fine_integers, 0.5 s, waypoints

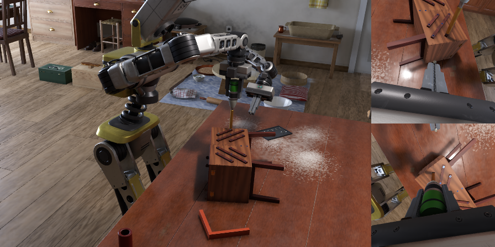R 370 96 305, 0 0 -100, 100 4 0, 37. L 400 233 191, 0 -75 -66, -100 0 1, 2. Base. Camera 987 -1352 885, -45 79 -41, 86 50 2
36955,9625,30460,-21800,-22615,54,3663,40008,23306,19135,17156,-17097,7755,155,0,0,0

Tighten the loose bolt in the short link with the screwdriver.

37090,9634,30176,-25579,-18242,114,0,40029,23315,19101,17294,-17129,7677,0,-65,7,-4
